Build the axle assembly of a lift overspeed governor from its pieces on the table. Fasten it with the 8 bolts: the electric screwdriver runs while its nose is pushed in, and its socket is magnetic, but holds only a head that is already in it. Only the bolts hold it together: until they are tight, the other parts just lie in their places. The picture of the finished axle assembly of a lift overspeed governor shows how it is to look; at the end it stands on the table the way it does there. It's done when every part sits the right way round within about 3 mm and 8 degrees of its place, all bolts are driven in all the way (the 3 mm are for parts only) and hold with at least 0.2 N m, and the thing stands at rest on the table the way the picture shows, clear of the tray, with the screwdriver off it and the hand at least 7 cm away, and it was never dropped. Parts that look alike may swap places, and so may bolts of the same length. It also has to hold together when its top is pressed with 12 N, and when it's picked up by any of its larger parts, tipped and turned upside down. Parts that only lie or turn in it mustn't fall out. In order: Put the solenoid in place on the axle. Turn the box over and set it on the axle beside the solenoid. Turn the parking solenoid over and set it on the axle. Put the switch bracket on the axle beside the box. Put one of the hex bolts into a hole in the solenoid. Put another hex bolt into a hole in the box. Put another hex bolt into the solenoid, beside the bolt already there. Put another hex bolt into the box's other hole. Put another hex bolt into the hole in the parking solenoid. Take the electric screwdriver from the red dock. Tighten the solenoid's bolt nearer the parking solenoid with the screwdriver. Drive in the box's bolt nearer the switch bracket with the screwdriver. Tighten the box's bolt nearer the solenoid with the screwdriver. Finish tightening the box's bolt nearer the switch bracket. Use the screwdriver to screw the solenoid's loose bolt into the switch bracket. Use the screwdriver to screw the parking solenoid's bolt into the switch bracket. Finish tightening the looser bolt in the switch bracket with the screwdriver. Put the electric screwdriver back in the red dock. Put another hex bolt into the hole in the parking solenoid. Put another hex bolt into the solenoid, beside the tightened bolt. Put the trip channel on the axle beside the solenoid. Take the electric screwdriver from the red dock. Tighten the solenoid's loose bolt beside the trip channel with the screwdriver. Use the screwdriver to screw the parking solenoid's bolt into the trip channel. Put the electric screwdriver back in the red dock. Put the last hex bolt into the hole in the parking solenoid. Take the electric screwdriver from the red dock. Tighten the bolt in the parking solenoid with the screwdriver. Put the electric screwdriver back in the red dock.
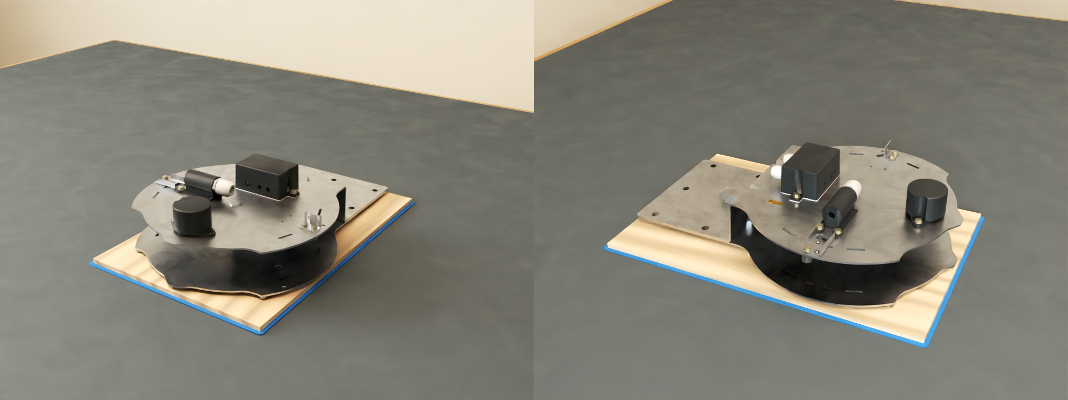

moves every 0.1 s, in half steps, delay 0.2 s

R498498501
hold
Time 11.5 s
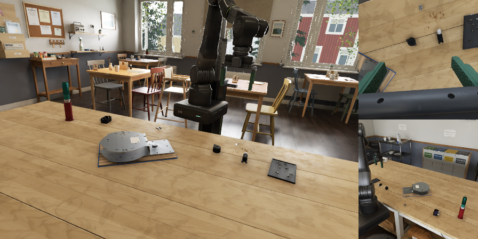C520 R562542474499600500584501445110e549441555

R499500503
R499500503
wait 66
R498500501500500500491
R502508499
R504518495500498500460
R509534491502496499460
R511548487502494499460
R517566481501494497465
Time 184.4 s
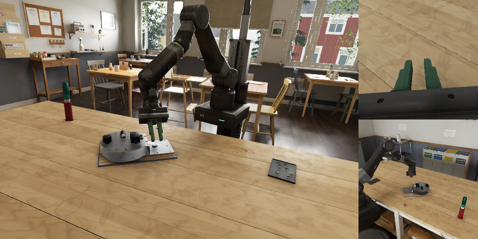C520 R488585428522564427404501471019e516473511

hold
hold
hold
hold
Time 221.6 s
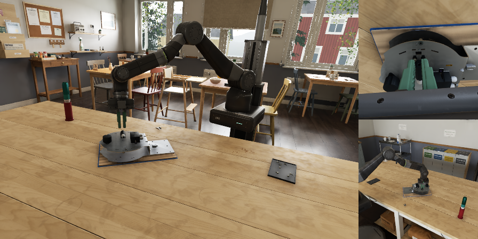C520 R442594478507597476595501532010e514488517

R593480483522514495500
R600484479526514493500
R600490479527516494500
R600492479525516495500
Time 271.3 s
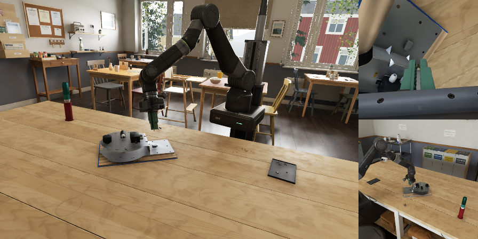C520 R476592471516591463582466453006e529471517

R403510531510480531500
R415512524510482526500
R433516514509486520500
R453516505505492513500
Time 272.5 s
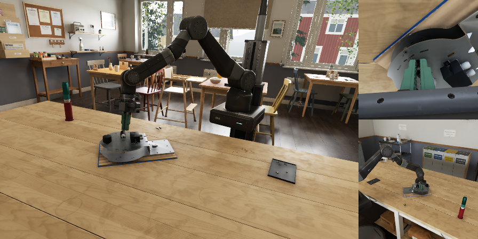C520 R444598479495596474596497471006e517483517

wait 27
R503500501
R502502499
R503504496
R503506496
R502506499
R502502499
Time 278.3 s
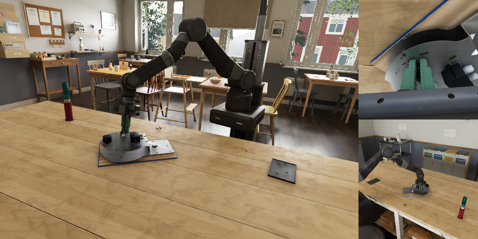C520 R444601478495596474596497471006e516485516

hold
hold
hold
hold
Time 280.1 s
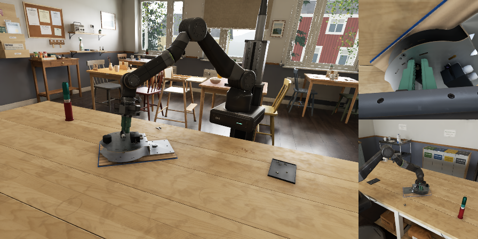C520 R444601478495596473596497471010e516485516

hold
hold
hold
hold
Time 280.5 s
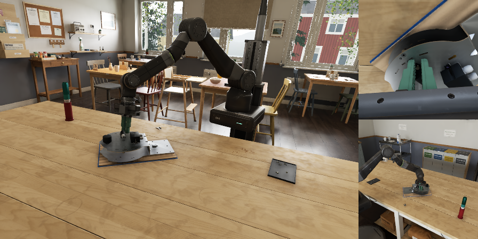C520 R444601478495596473596497471010e516485516

hold
hold
hold
hold
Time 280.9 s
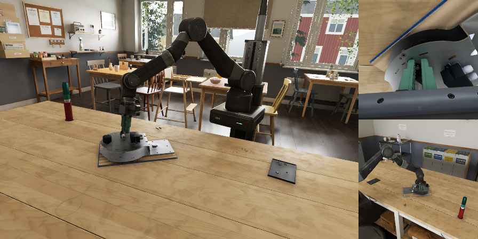C520 R444601478495596473596497471010e516485516

hold
hold
hold
hold
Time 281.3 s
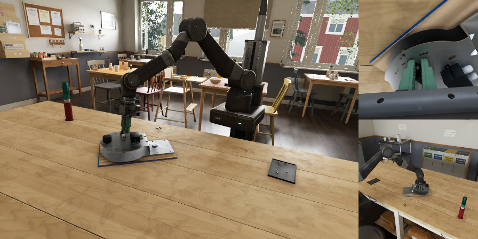C520 R444601478495596473596497471010e516485516

hold
hold
hold
hold
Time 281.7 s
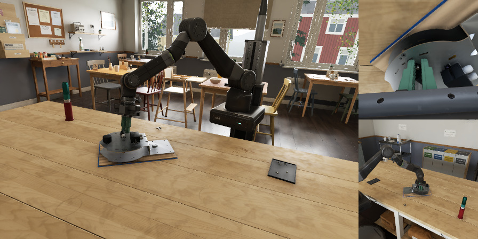C520 R444601478495596473596497471010e516485516

hold
hold
hold
hold
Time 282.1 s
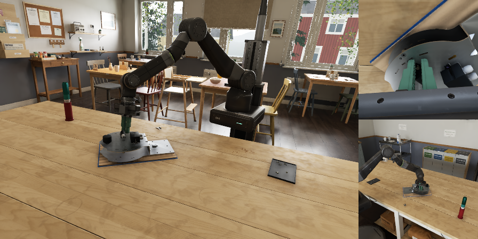C520 R444601478495596473596497471010e516485516

R501494502
R502488504
R507480505
R515474506
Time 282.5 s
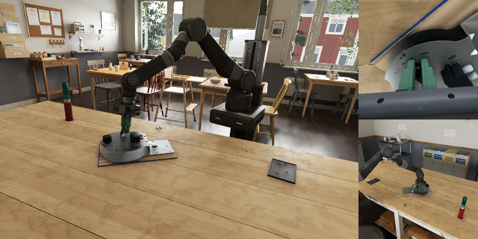C520 R444600478495596473596497471010e516485516

R530470500504500500500
R545468496508500498500
R567472488511500496500
R583480484516502496500
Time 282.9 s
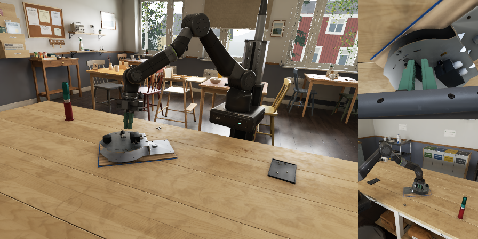C520 R448595479495597475596497471010e519480517

R595488477518502495500
R602492474519500494500
R605496472521500493500
R607496471521502493504
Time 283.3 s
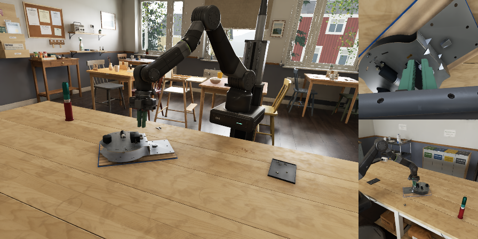C520 R466591475498599486595498470010e530473513

R607498471518502492500
R605498472518500492500
R605500472518500492500
R604500470519502494497
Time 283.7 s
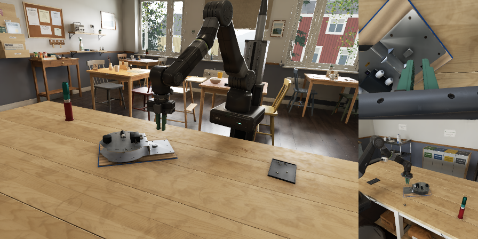C520 R489591468503600501595498468014e542468506

R604502470519502494500
R604504470518500492500
R604506473520500491500
R604506473521502493500
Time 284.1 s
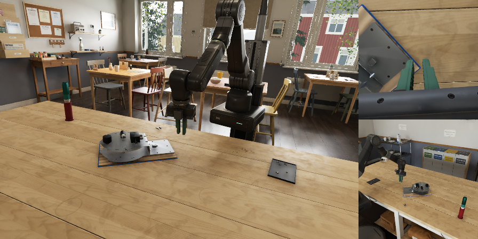C520 R511591462507599516594498467014e553467499

R604506473519502494500
R604506473518502492500
R602506474518502492500
R601508472518500492504
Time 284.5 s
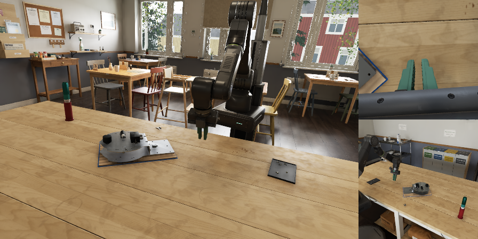C520 R533593455512595530594499466011e563470490

R603510471518500492500
R603512471518502492500
R601512472518502492500
R601512472518502492504
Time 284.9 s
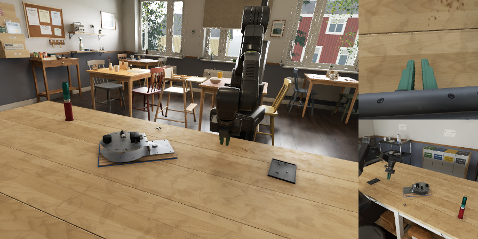C520 R555595449517589543594499465011e574475482

R601512472518502492497
R601512472518502492500
R601514472518500492500
R600516470519500494500
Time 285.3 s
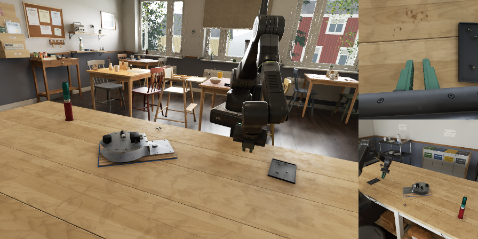C520 R577598442522581555593499464012e585483473

R598520471519502494500
R593522474517502493500
R580524479515502494500
R564526483513502495500
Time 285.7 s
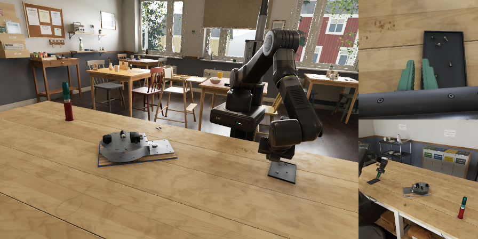C520 R599602436525571566593501464012e596496466

R544528489507502496500
R528524494503502496500
R514518497
R504512500
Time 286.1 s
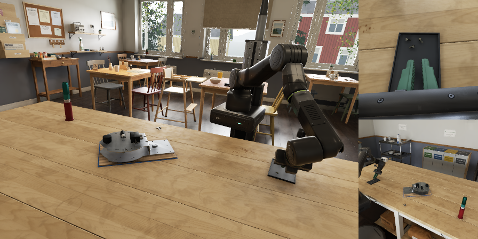C520 R612608432527565571593501463012e603508461

R501506502
hold
hold
hold
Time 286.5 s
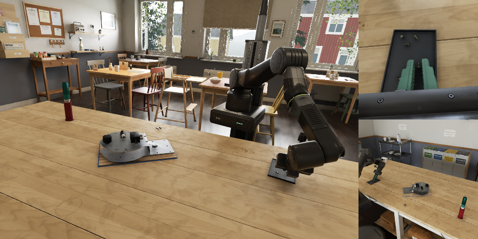C520 R613611431528564571593501463012e604511460

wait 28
R499500503500498500500
R500502504
R501506506
R502508508500498500500
R502508508
R502506504
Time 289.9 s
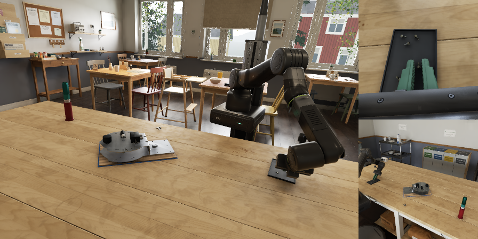C520 R613611432528564571593501463012e605511460

R499502503
hold
R499498503500500500497
R499498503500500500508
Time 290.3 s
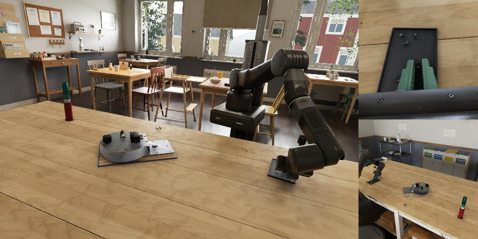C520 R613613433527564572593501464012e605512459

hold
hold
R501498502500500500497
hold
hold
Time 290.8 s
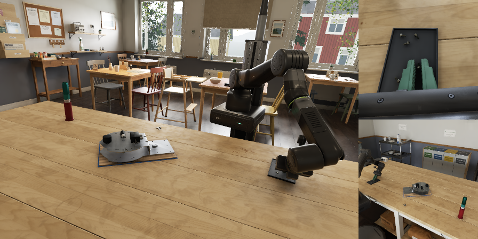C520 R613613433527564572593501464010e605512459

hold
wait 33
R499498503499500498497
R499494503
R497488504
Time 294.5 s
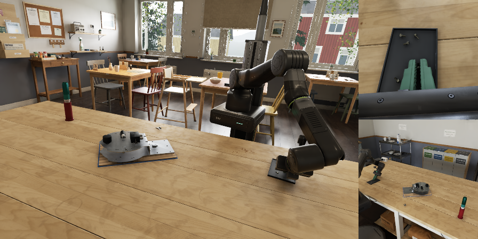C520 R613613433527564572593501464007e605512459

R495480503
R489474506
R474468510495500496500
R458466514490502490500
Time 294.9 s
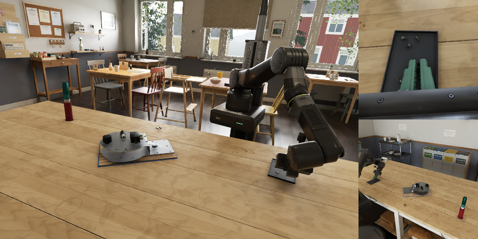C520 R613610433527564572593500464006e605510460

R439470518482502485500
R426476520477502479500
R415480524474502478500
R407484526472502479500
